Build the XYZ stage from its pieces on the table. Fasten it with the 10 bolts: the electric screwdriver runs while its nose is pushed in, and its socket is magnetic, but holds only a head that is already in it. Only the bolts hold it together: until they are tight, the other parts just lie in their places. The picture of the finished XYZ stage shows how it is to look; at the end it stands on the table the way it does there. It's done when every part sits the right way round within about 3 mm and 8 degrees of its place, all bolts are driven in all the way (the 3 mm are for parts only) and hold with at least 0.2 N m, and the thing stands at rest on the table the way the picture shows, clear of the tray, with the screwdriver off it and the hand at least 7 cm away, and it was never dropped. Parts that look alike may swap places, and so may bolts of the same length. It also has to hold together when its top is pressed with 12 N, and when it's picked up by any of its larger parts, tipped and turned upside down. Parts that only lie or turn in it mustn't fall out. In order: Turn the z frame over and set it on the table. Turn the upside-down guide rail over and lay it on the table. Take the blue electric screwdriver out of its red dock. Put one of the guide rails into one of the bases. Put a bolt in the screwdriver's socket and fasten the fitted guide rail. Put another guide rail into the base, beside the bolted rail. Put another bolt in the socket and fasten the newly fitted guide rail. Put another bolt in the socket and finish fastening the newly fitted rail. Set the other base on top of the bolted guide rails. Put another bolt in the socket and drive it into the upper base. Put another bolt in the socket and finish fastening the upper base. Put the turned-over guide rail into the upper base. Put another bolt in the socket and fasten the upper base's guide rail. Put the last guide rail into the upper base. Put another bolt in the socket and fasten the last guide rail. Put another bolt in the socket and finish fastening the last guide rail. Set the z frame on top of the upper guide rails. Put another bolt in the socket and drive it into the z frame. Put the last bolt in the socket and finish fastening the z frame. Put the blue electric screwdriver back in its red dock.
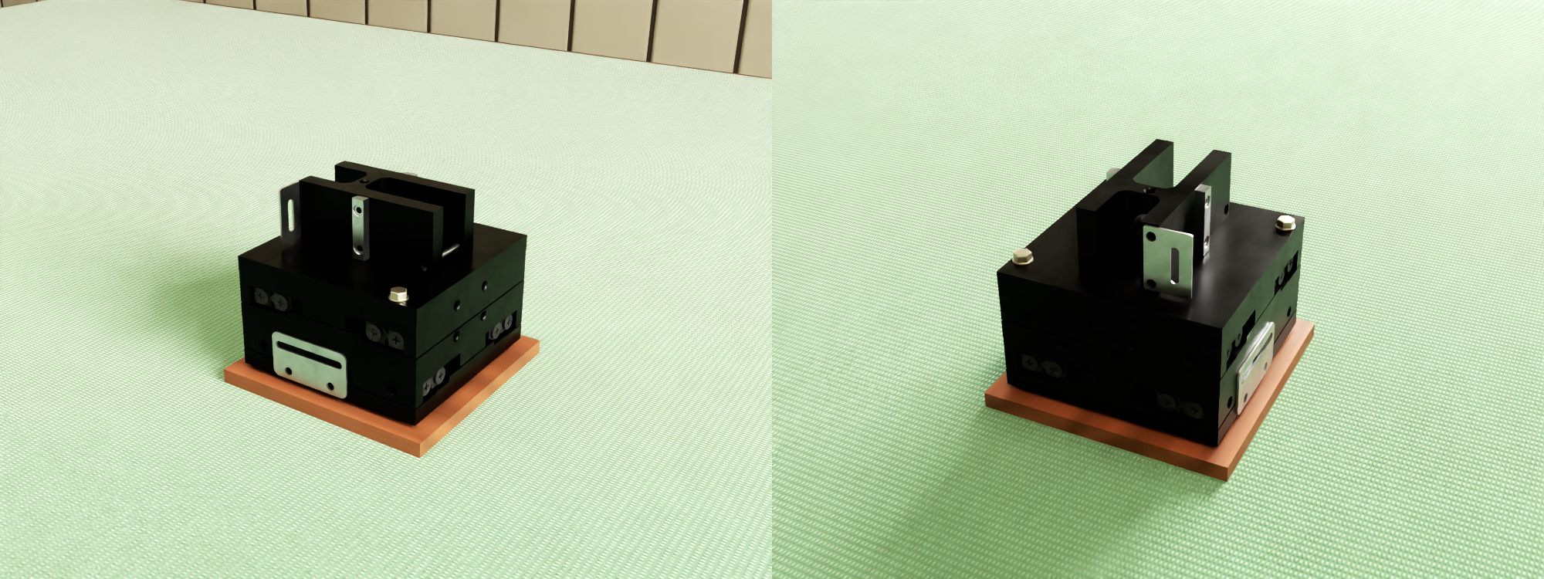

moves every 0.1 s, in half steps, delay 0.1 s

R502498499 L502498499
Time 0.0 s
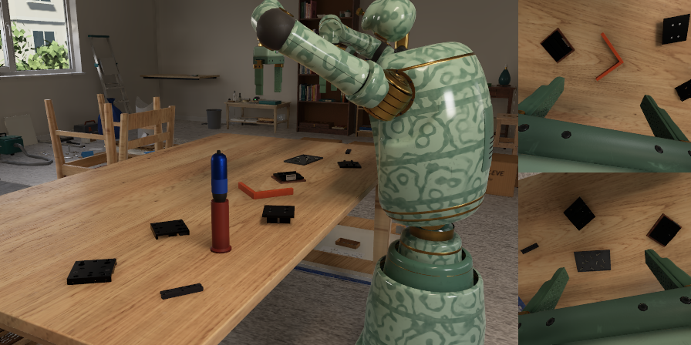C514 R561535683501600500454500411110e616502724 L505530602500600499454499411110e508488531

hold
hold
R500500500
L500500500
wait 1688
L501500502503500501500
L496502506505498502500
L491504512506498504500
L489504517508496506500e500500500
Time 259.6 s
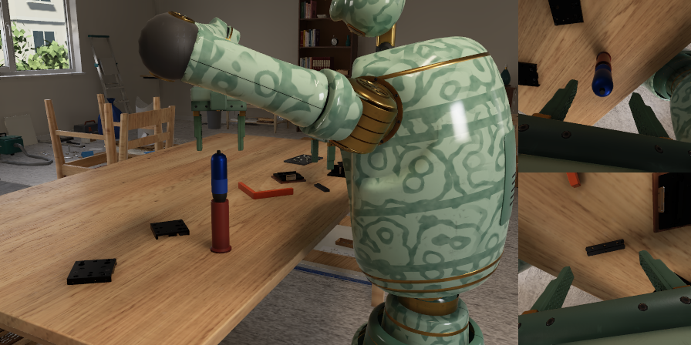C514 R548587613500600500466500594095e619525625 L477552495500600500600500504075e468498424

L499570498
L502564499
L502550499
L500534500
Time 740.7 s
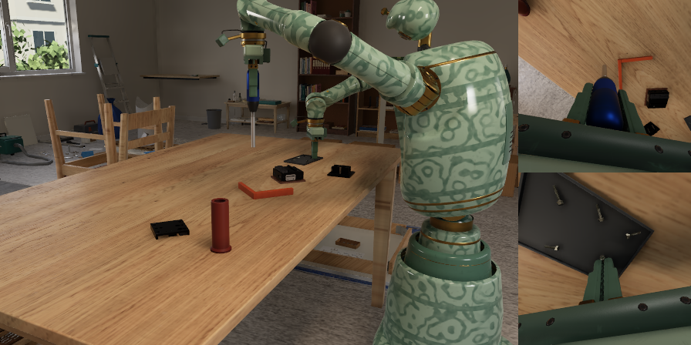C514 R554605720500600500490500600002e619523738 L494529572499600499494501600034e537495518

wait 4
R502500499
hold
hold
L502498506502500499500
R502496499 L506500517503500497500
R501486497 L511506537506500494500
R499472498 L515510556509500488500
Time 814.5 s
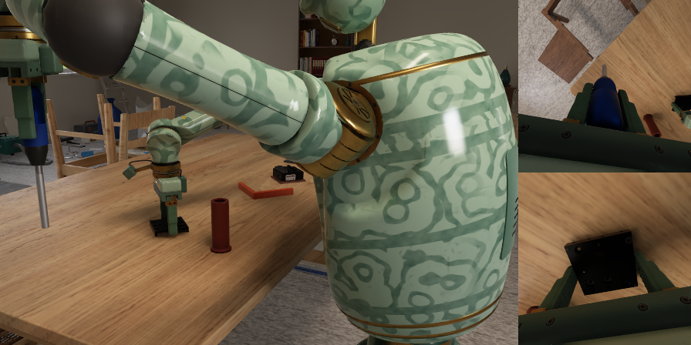C514 R443603522501600500463500593080e506525551 L417529419499600499494501600034e461494365

R503432484
R504432469500502500500
R506432451
R510436439500502500500
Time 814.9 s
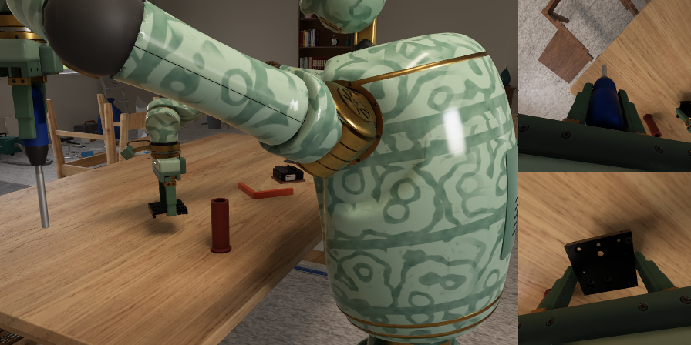C514 R444590519500600500464500593080e506517551 L417529419499600499494501600034e461494365

R513436428500502500500
R514438421
R513442423499502498500
R512452432499504498500
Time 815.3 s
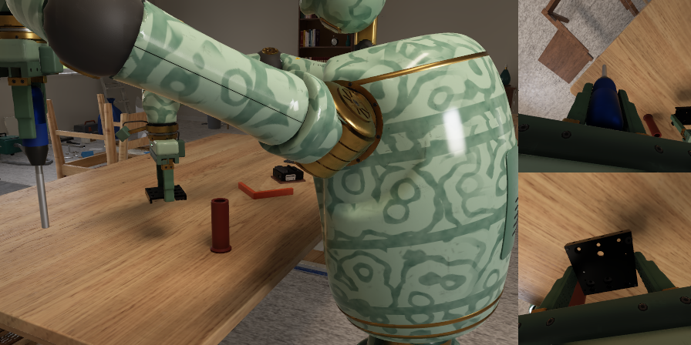C514 R446577505500600500465500594080e505509545 L417529419499600499494501600034e461494365

R510464450
R510474467
R507486483
R504494492
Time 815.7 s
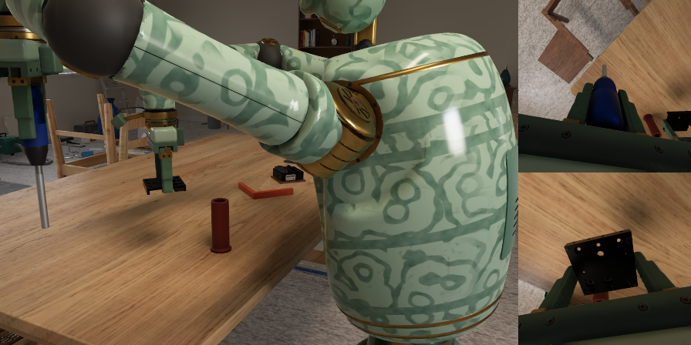C514 R448569494501600500467500594080e503504539 L417529419499600499494501600034e461494365

hold
hold
hold
B500499500
B500495500
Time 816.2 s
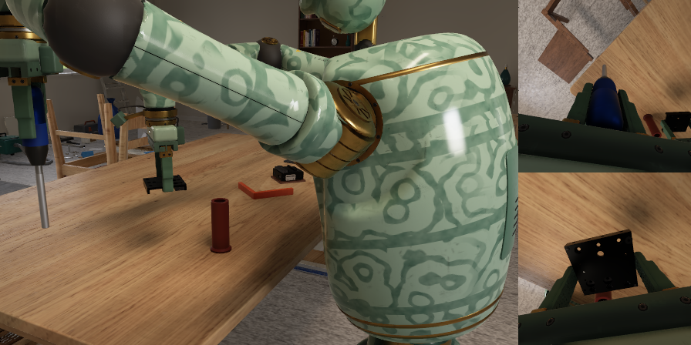C514 R448569493501600500467501594080e503504538 L417529419499600499494501600034e461494365

B500488500
B500481500
B500474500
B500468501
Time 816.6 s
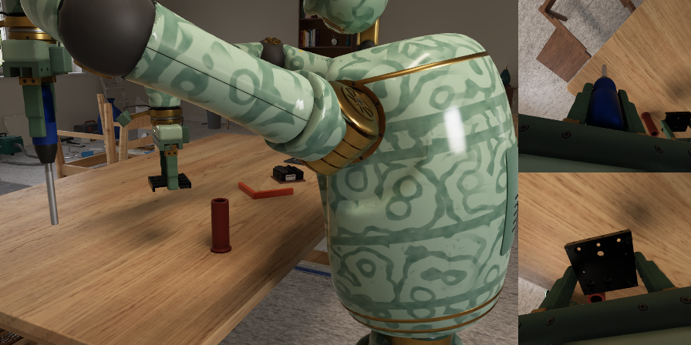C514 R451569498501600500467500594080e505504542 L420529424499600499494500600034e463494369

B500462501
B500456501
B500450500
B500445500
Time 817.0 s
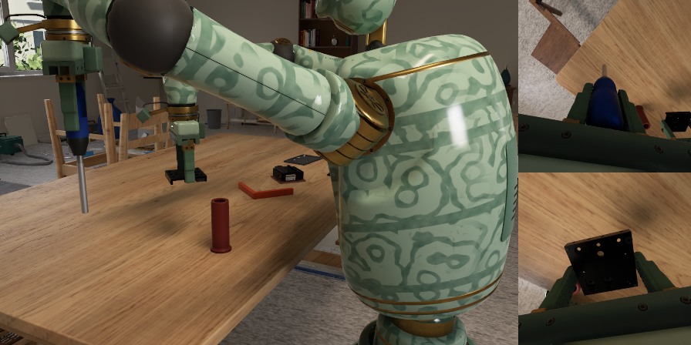C514 R458569512501600500467500594080e512504556 L427529438499600499493500600034e470494383

B500441501
B500436501
B500432501
B500430501
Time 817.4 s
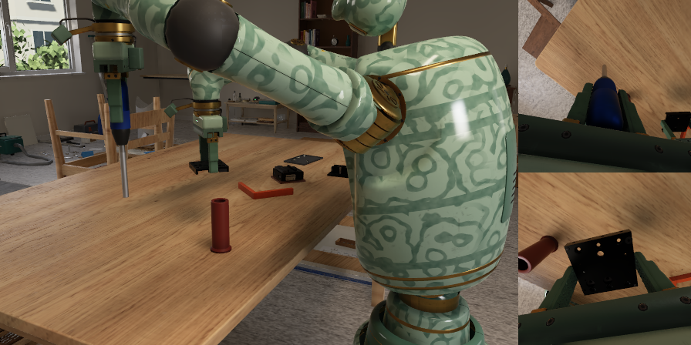C514 R469569535501600500466500594080e523504578 L439529461499600499493500600034e482494404

R503496501 B500428501
B500426501
B500424501
B500423501
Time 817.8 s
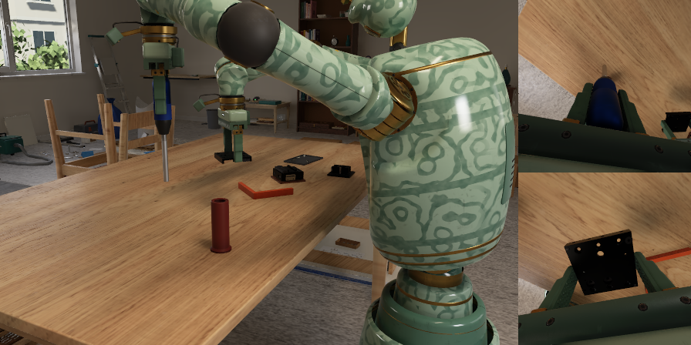C514 R483569562501600500466501594080e536504604 L452529488499600499493501600034e495494431

B500424501
B500425500
B500426501
B500428501
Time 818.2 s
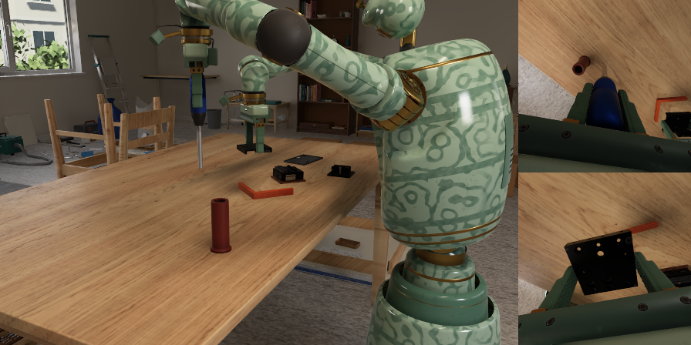C514 R497569590501600500466501594080e550504633 L466529516499600499493501600034e509494459

B500430501
B500433501
B500438500
B500442500
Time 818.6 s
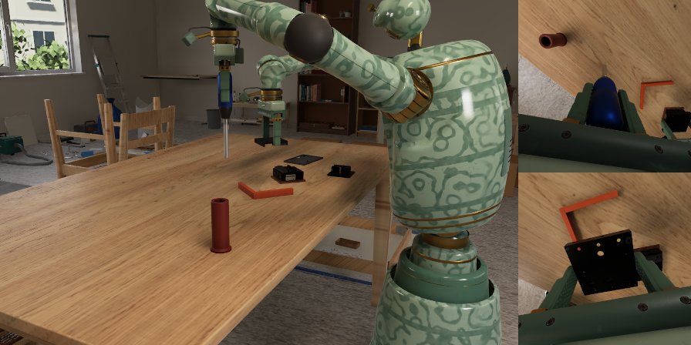C514 R509569616501600500466501594080e562504659 L479529542499600499492501600034e522494485

B500447501
B500452501
B500458500
B500463500
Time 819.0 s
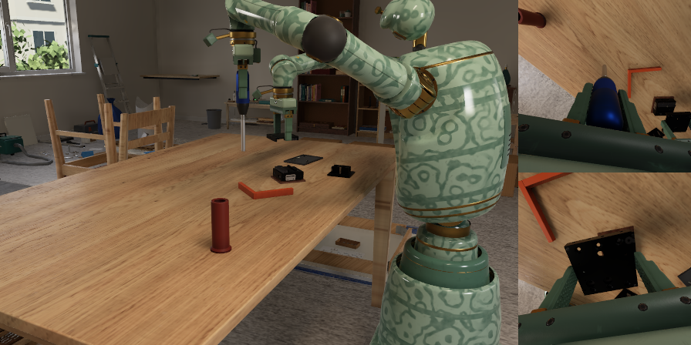C514 R519569635501600500466501594080e572504679 L489529561499600499492501600034e532494505

B500470501
B500477501
B500484500
B500491500
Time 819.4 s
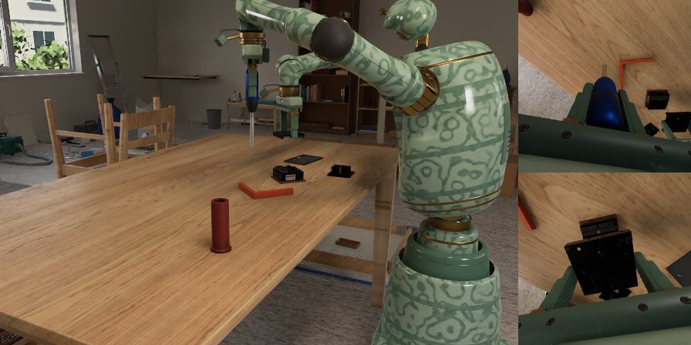C514 R524569645501600500465501594080e578504691 L494529571499600499492501600034e538494517

hold
hold
hold
hold
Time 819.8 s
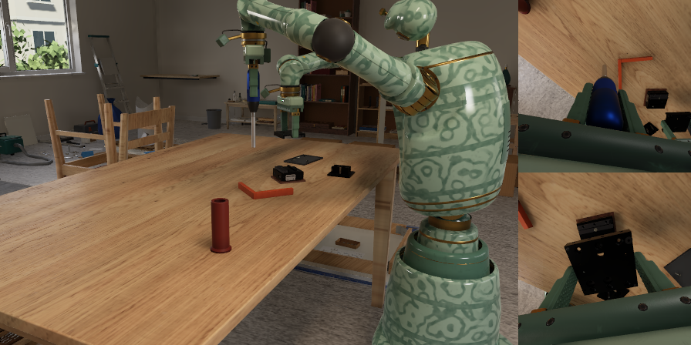C514 R524569646501600500465501594080e579504693 L494529572499600499492501600034e539494519

hold
hold
hold
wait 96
R502502499
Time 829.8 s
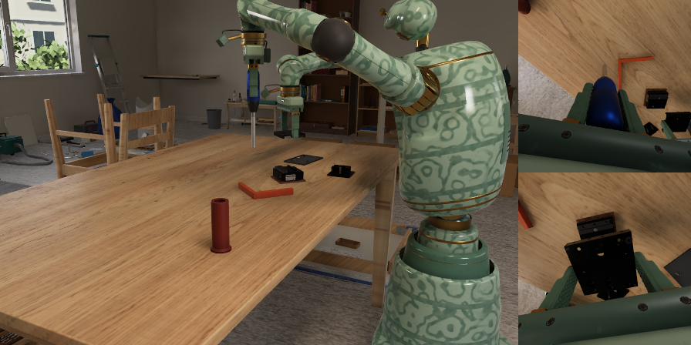C514 R524569646501600500465501594080e579504693 L494529572499600499492501600034e539494519

R501512497
R499530492
R497556486500502500500
R496572482501504502500
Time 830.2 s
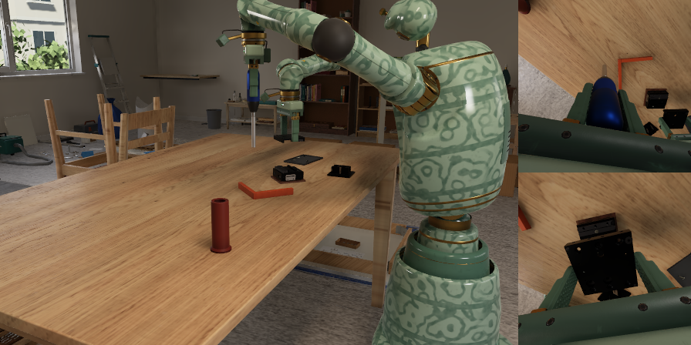C514 R524573645501600500466501594080e578506692 L494529572499600499492501600034e539494519

R498578484
R500568487499502503500
R502552495
R504534499
